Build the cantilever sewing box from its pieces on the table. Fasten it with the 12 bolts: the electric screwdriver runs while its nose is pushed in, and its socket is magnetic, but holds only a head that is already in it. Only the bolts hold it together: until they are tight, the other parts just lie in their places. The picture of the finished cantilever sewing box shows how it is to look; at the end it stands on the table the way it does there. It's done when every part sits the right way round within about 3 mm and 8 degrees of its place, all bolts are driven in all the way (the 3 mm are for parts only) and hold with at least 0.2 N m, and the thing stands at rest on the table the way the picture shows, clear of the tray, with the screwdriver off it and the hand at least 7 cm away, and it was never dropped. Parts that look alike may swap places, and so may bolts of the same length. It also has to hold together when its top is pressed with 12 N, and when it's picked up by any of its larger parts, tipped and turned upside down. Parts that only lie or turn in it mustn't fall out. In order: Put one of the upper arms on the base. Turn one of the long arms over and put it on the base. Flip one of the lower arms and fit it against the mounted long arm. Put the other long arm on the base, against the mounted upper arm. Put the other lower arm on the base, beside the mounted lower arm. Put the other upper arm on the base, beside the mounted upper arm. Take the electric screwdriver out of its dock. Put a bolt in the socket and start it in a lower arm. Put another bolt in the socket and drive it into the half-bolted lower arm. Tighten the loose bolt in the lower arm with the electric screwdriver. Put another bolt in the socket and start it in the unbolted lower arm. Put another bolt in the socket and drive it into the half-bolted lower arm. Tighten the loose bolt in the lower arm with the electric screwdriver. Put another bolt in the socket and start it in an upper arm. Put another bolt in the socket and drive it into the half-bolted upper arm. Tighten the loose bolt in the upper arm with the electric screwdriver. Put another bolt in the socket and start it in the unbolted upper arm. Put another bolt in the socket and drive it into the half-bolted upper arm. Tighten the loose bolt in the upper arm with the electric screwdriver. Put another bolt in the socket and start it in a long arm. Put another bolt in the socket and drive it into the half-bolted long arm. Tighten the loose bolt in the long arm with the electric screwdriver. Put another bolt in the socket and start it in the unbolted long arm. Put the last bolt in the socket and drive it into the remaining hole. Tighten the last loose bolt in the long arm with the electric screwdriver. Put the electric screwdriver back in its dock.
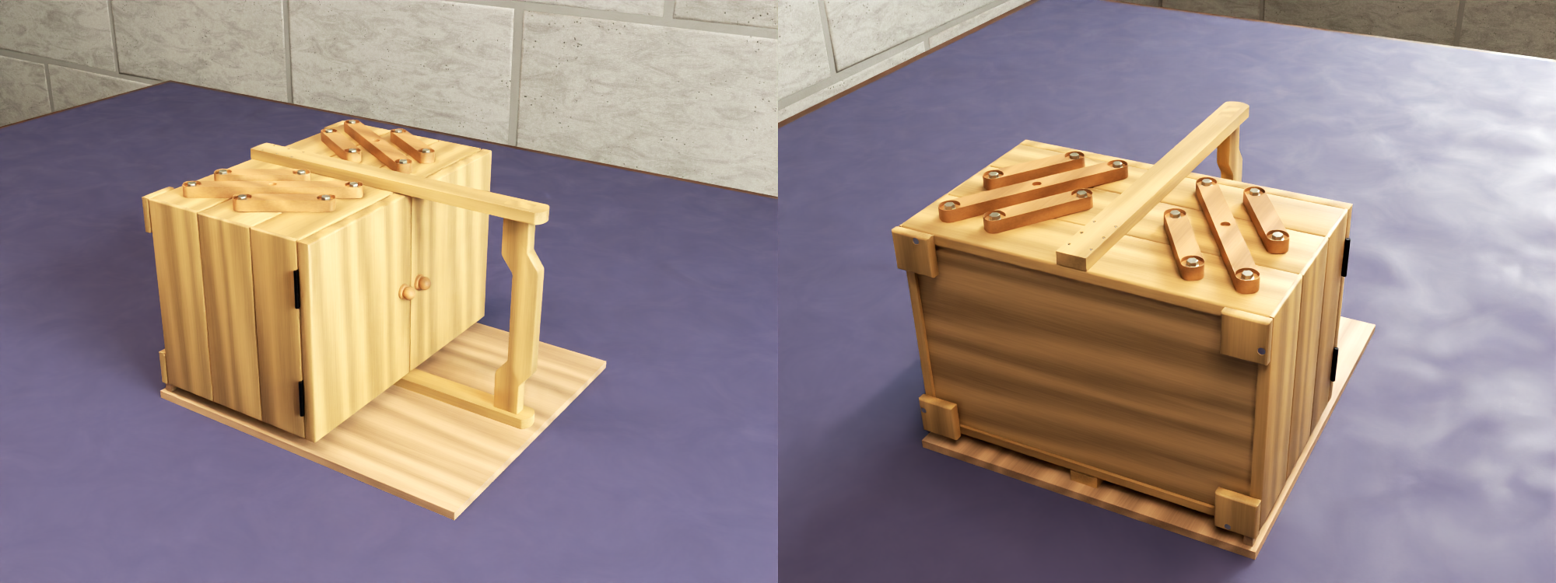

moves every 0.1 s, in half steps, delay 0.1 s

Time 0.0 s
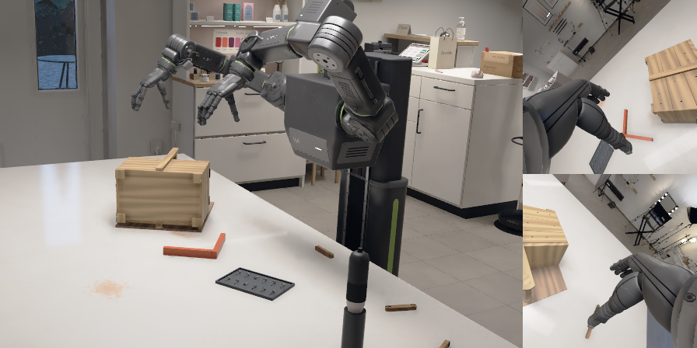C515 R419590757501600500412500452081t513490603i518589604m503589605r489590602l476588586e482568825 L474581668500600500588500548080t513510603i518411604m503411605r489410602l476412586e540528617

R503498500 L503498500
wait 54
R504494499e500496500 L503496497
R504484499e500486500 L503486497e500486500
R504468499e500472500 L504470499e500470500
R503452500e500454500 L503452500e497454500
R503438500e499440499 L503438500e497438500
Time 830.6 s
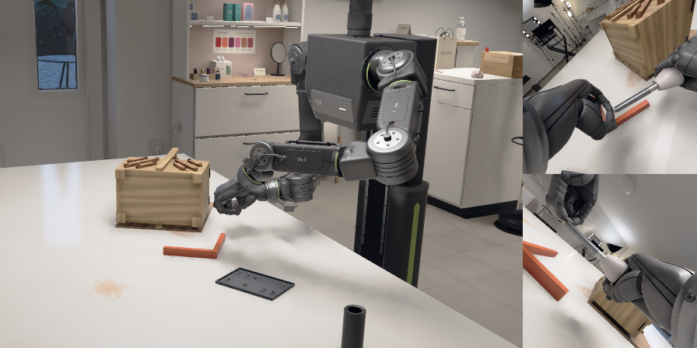C515 R481642672430571494430430487000t513540601i518546604m504529598r489539603l477539591e543624753 L484636642503598522599500487000t513465590i516455592m506463553r491464547l481465543e570582592

Lt505485491
R501496501m500500501
Rl500498499
R503498503
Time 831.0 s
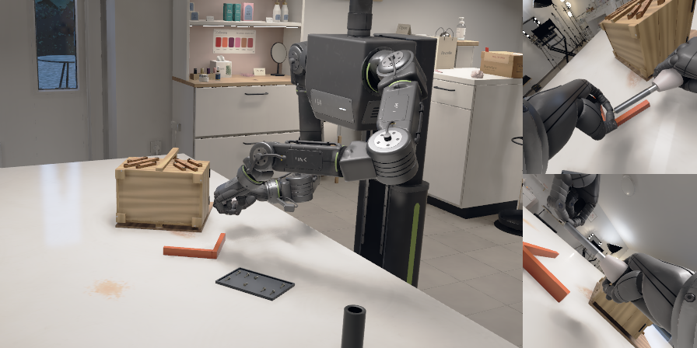C515 R481642672430571494430430487000t513540601i518546604m504529599r489539603l477539590e542624753 L484636642503598522599500487000t514465590i516455592m506463553r491464547l481465543e570582592

R503498503m500499499
hold
R501496501l500499500
hold
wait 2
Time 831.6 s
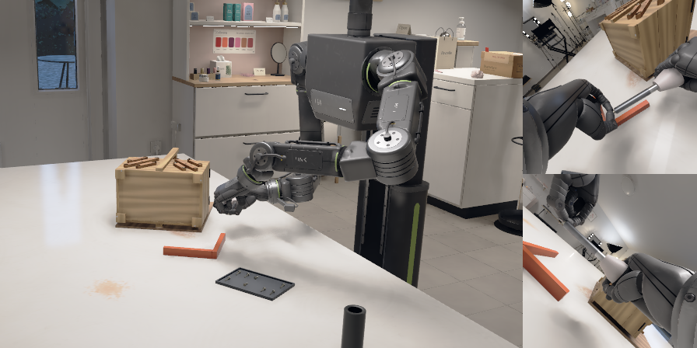C515 R481642673430571494430430487000t513540601i518546604m504529598r489539603l477539590e543624753 L484636642503598522599500487000t514465590i516455592m506463553r491464547l481465543e570582592

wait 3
R500496497
R500496494
R500496492t506516492
R500496489
hold
hold
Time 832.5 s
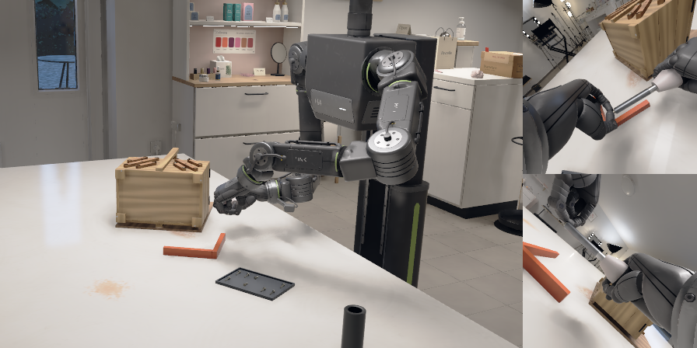C515 R481642671430571494430430487000t514540601i518546604m504529598r489539603l476539590e542624752 L484636642503598522599500487000t514465590i516455592m506463553r491464547l481465543e570582592

hold
hold
R500498500
R501498504
R503498506l501498499 Lt505485491
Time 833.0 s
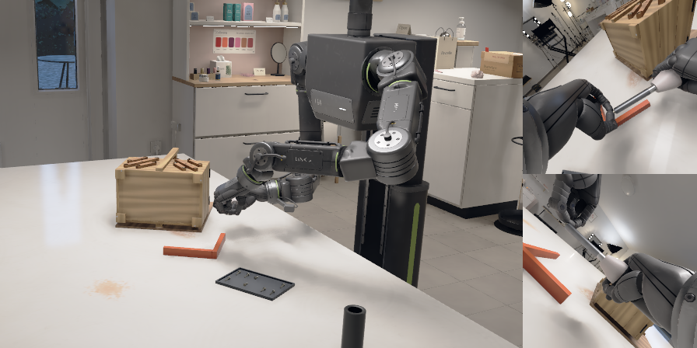C515 R481642671430571494430430487000t514540601i518546604m504529598r489539603l476539590e542624752 L484636642503598522599500488000t514465590i516455592m506463553r491464547l481465543e570582592

R503496509
hold
R501496504
hold
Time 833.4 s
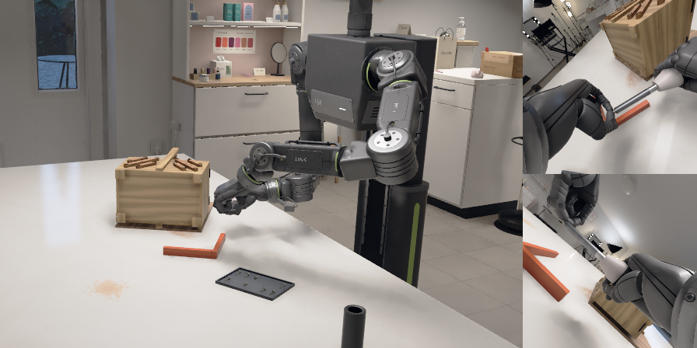C515 R481642673430571494430430487000t514540601i518546604m504529598r489539603l477539590e543624753 L484636642503598522599500487000t514465590i516455592m506463553r491464547l481465543e570582592

hold
Rl500499500
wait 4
R501496501
R503496506
R503498511
R502498517499500499500
R502496520
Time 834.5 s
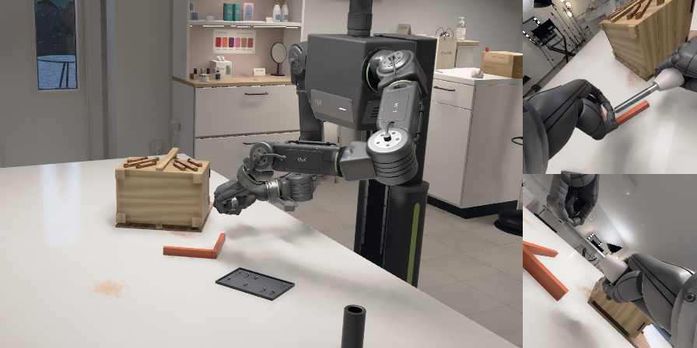C515 R481642673430571494430430487000t514540601i518546604m504529598r489539603l477539590e543624754 L484636643503598522599500487000t515465590i516455592m506463553r491464547l481465543e570582592

R504496518
hold
hold
R501498504
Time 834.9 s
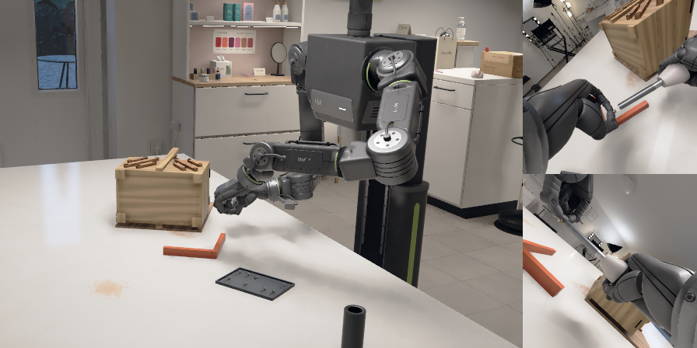C515 R481642676430572494429430487000t514540601i518546604m504529598r489539603l477539590e543624757 L484636643503598522599500487000t515465590i516455592m506463553r491464547l481465543e570582592

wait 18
Rt505516492
hold
hold
hold
hold
hold
hold
hold
hold
R501498501
R502500496
R500500492
R499500490
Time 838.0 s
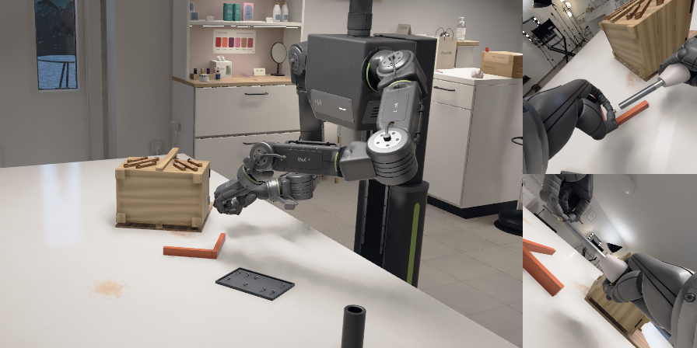C515 R481642675430571494430430487000t514540601i518546604m504529598r489539603l477539590e543624756 L484636643503598522599500487000t515465590i516455592m506463553r491464547l481465543e570582592

R500498492
R500498492
R500498492
R500498492 Li504517484
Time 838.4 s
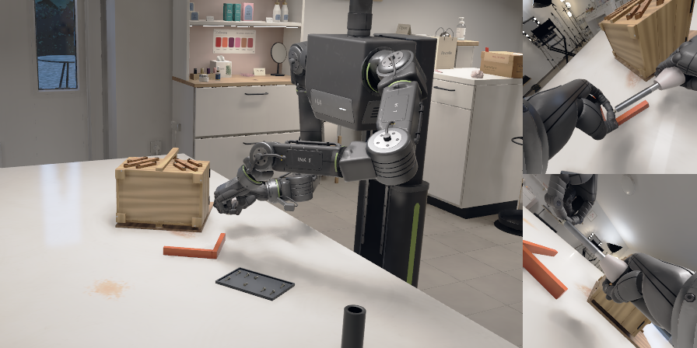C515 R481642673430571494429430488000t514540601i518546604m504529598r489539603l477539590e543624754 L484636643503598522599500487000t515465590i516455592m506463553r491464547l481465543e570582592

R499498493
R500496492
R500496492
hold
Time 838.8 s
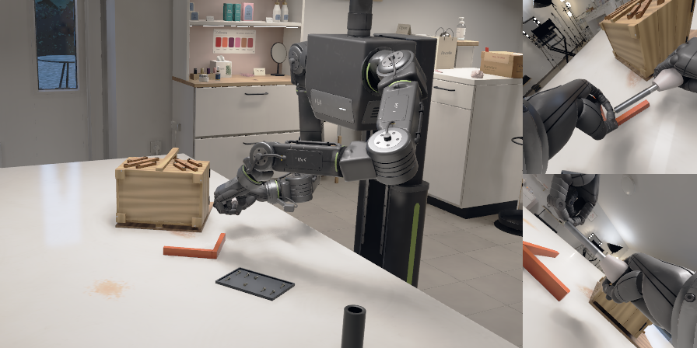C515 R481642672430571493430430487000t514540601i518546604m504529598r489539603l477539590e543624753 L484636642503598522599500487000t515465590i516455592m506463553r491464547l481465543e570582592

hold
hold
R501496501
R501496504
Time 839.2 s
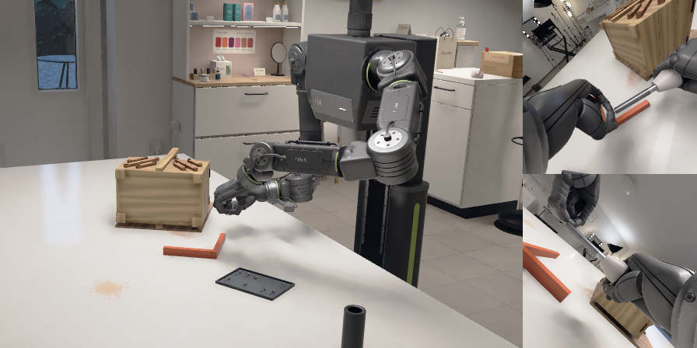C515 R481642672430571493430430487000t514540601i518546604m504529598r489539603l477539590e542624753 L484636642503598522599500487000t514465590i516455592m506463553r491464547l481465543e570582592

hold
hold
R501498501
hold
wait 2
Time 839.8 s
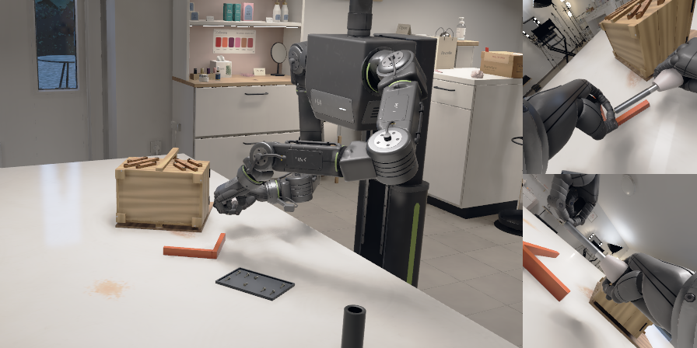C515 R481643672430571493430430487000t514540601i518546604m504529598r489539603l477539590e543624753 L484636642503598522599500487000t514465590i516455592m506463553r491464547l481465543e570582592

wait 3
R501496499
R502496496 Lt504485492
R502496493
R500496492
R500496492
hold
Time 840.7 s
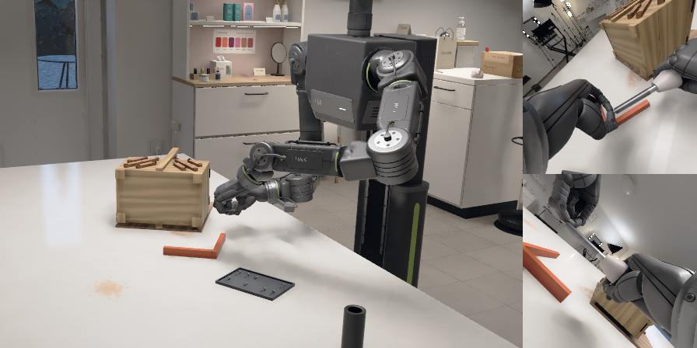C515 R481642671430571493430430487000t513540601i518546604m504529598r489539603l477539590e542624753 L484636642503598522599500487000t514465590i516455592m506463553r491464547l481465543e570582592

Ri499484492 Lt505485491
hold
R501496499
R501496501
R501496504
R503496506
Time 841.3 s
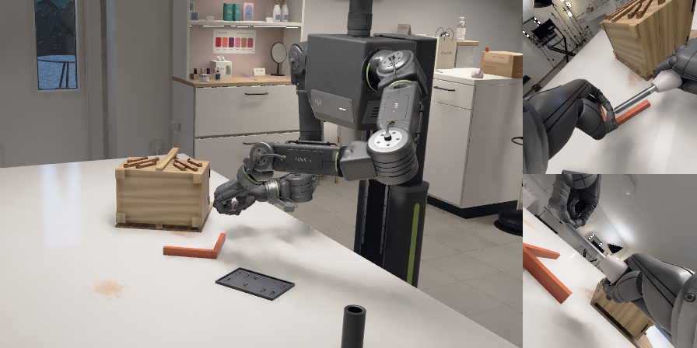C515 R481642671430571493430430487000t513540601i517546604m504529598r489539603l477539590e542624753 L484636642503598522599500487000t514465590i516455592m506463553r491464547l481465543e570582592

R503498506
hold
hold
R501496501
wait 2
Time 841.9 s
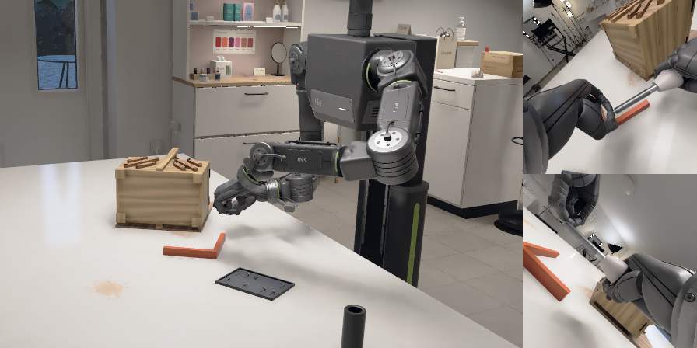C515 R481642672430571493430430487000t514540601i517546604m504529598r489539603l477539590e543624753 L484636642503598522599500487000t514465590i516455592m506463553r491464547l481465543e570582592

Rm500499499
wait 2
R501496501
R501496504
R503496511
R502496517
R502496520
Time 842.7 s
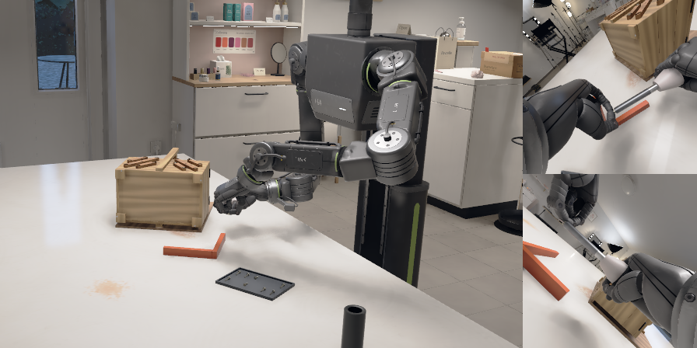C515 R481642673430571493430430487000t514540601i517546604m504529598r489539603l477539590e543624754 L484636643503598522599500487000t516465590i516455591m506463553r491464547l481465543e570582592

R502498520
R502498514
hold
Rl499499500 Li504517485
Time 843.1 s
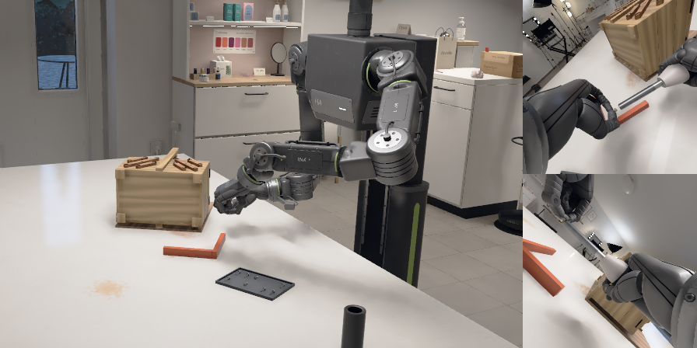C515 R481642676430572494429430487000t514540601i517546604m504529598r489539603l477539590e543624756 L484636643503598522599500487000t517466590i516455591m506463553r491464547l481465543e570582592

Lt501484491
hold
hold
Rl500498499 Lt500485489i503514490
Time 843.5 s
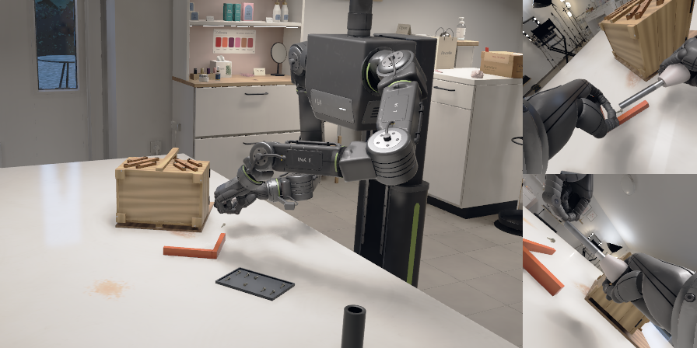C515 R481642676430572494429430487000t514540601i517546604m504529598r489539603l477539591e543624756 L484636643503598522599500487000t517464590i516457590m506463553r491464547l481465543e570582592

hold
hold
Lt500484489
Ri499483491
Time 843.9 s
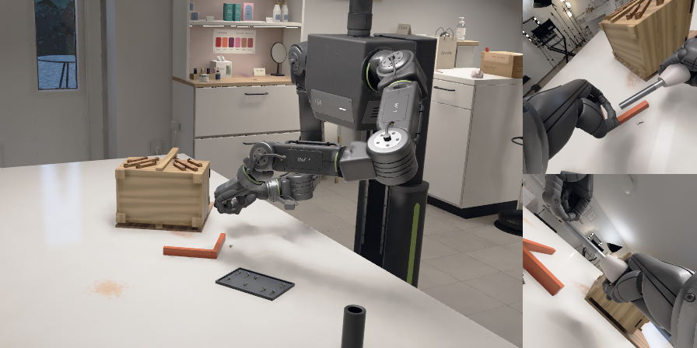C515 R481642676430572494429430487000t514540601i517546604m504529598r489539603l477539590e543624756 L484636643503598522599500487000t517463590i516457590m506463553r491464547l481465543e570582592

Rl499499500
Lt501484488i504515489
hold
hold
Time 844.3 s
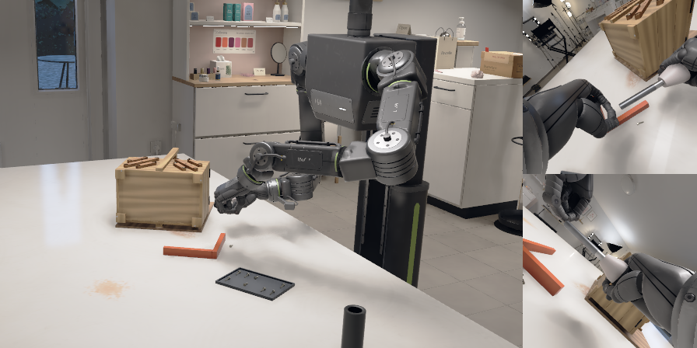C515 R481642676430572494429430487000t514540601i518546604m504529598r489539603l477539590e543624756 L484636643503598522599500487000t517463590i516457590m506463553r491464547l481465543e570582592

hold
hold
hold
Rm500500501
hold
hold
Rm500499499
hold
hold
hold
hold
hold
Rl500498499
hold
hold
hold
Rl499499500
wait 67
Rt504512495i499486493m500501500 L501496501t500486490i503513491
R501496504t503509497i499489495m500502501l499500500 L501492499t500489492i503511493
R501498501t503508497i499490496m500502502 L501498501i502510494
R501498501i500490496
Rt503510496m500501501
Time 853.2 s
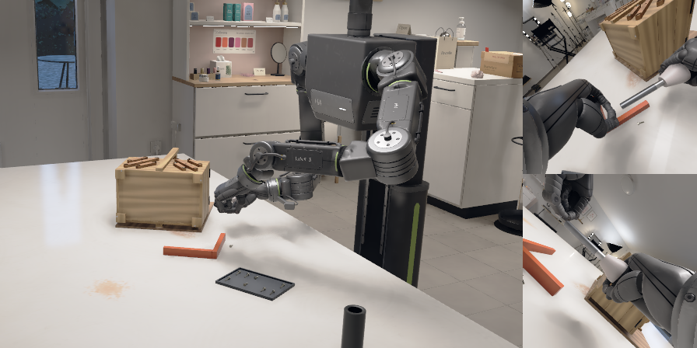C515 R481642676430572494429430487000t514539602i517546604m504530599r489539603l476540590e543624756 L484635642503598522599500487000t517463590i516457590m506463553r491464547l481465543e570582592

hold
Rm500500499 Lt499489493
Rt503508497i501491496m500501500 Lt499490493
Rt502506498i501493497m500502501l500500501 Lt499491494i502509495
Rt501504499m499503503 Lt499492495i502508496
Rt501503499l501500500 Lt499493495i502507496
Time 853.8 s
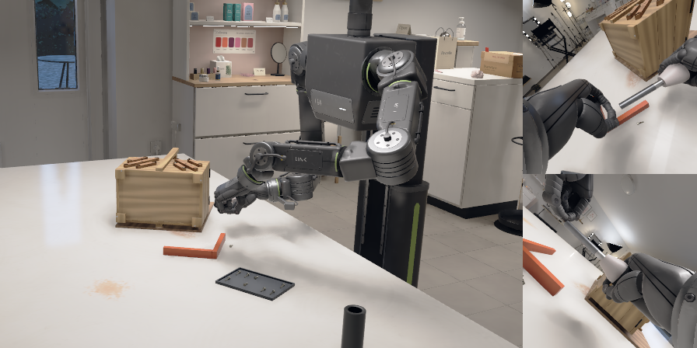C515 R481642676430572494429430487000t514539602i518547604m505530599r489539603l476540591e543624756 L484636643503598522599500487000t517463590i516457591m506463553r491464547l481465543e570582592

Ri499494498 Lt499493496i501506497
Rt501503500i499495499 Lt499494496
hold
hold
Rt500504499i500496499l500501500 Lt499494496
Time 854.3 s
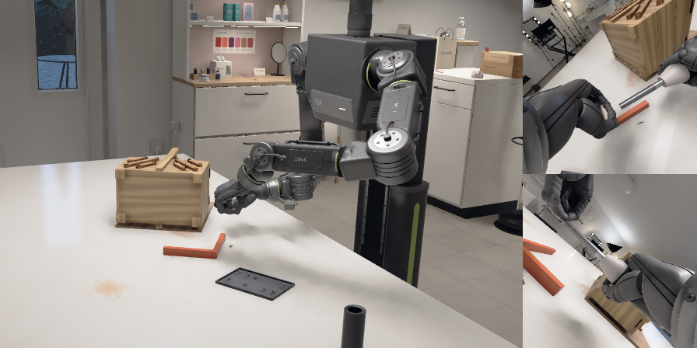C515 R481642676430572494429430487000t515537603i517547605m504532601r489539603l477540591e543624756 L484636643503598522599500487000t517464591i516457591m506463553r491464547l481465543e570582592

Li501505497
hold
hold
Rt499504499
hold
hold
Rl501501500
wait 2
Rl500501500
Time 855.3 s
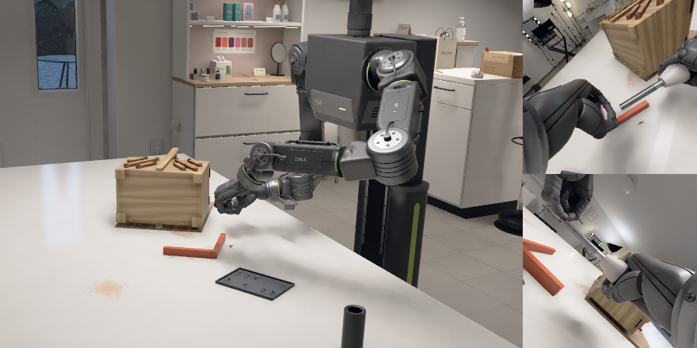C515 R481642676430572494429430487000t514537603i517547605m504532601r489539603l477543591e543624756 L484636643503598522599500487000t516464591i516457591m506463553r491464547l481465543e570582592

hold
hold
Rl499501500
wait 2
Rt499504499i500497499
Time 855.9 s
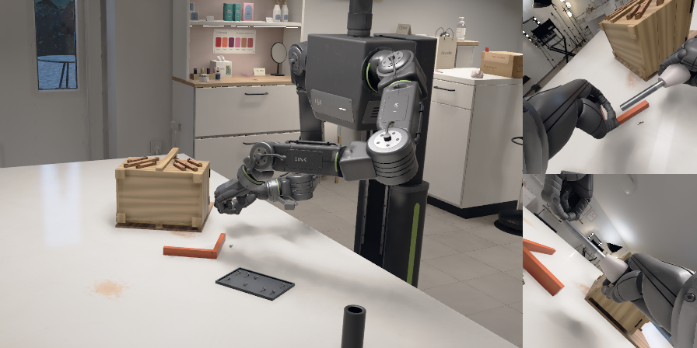C515 R481642676430572494429430487000t514537603i517548605m504533601r489539603l476544591e543624756 L484636643503598522599500487000t516464591i516457591m506463553r491464547l481465543e570582592

hold
Rt499505498i500496499
Rt500514493i500491496m500498498l501500500
Rt502523487i499486493m501495496
Ri499486493
Rt502519490i500486494
hold
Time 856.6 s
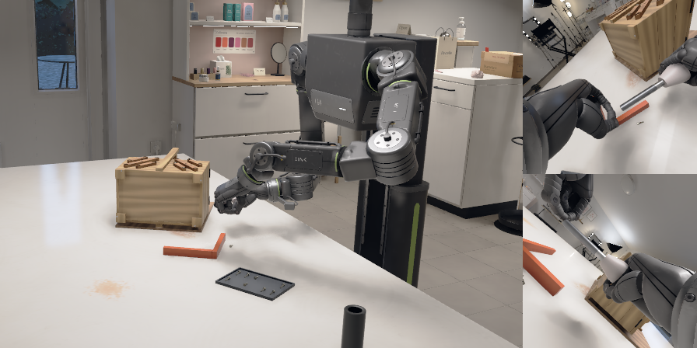C515 R481642676430572494429430487000t513541601i515547604m504531600r489539603l477544591e543624756 L484636643503598522599500487000t516464591i516457591m506463553r491464547l481465543e570582592

Rl499500500
Rt502517491i498485493
Rl500499500
hold
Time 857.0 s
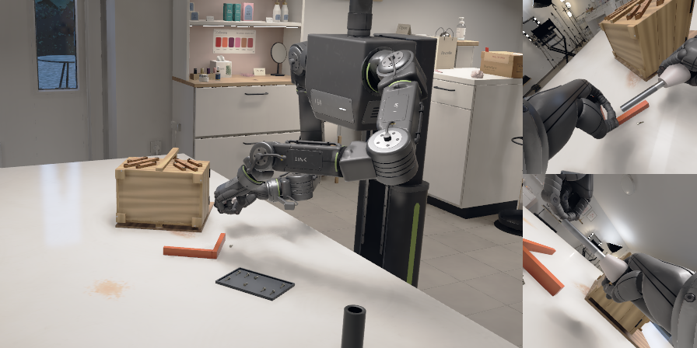C515 R481642676430572494429430487000t513542601i518547604m504531599r489539603l476545591e543624756 L484636643503598522599500487000t516464591i516457591m506463553r491464547l481465543e570582592

Ri499486494m500496497
hold
hold
Rl500499500
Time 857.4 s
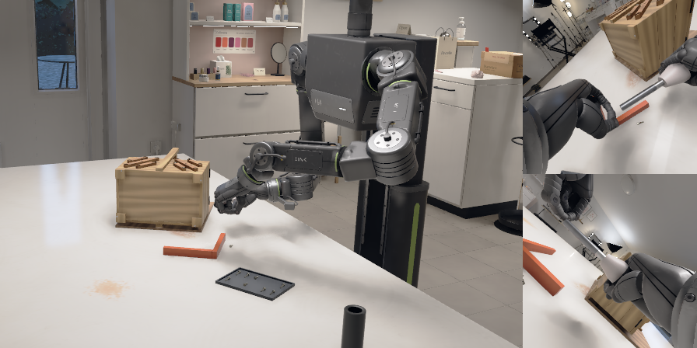C515 R481642676430572494429430487000t513541601i514548604m504531599r489539603l477543591e543624756 L484636643503598522599500487000t516464591i516457591m506463553r491464547l481465543e570582592

hold
Rl499499500
Ri503484493
hold
hold
Rl500499500
Rt502516492
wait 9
Rt501516492
Ri503484492
hold
hold
Ri503484493
Rl500499500
hold
hold
Rl501499500
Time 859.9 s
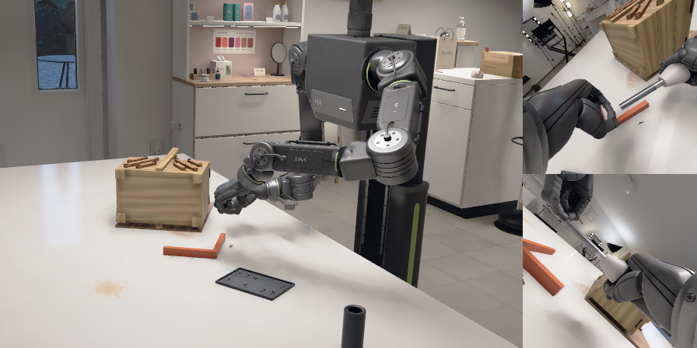C515 R481642676430572494429430487000t513541601i515547604m504530599r489539603l475542592e543624756 L484636643503598522599500487000t516464591i516457591m506463553r491464547l481465543e570582592

hold
Rl501498500
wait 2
Rl502499499
Rt500516492
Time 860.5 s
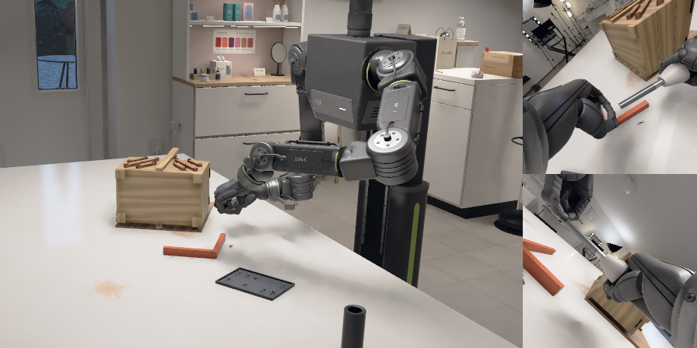C515 R481642676430572494429430487000t513541601i515547604m504530599r489539603l475541592e543624756 L484636643503598522599500487000t516464591i516457591m506463553r491464547l481465543e570582592

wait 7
Rm501496497
hold
hold
Rm500497498
hold
Rl500499500
Rm500497497
hold
hold
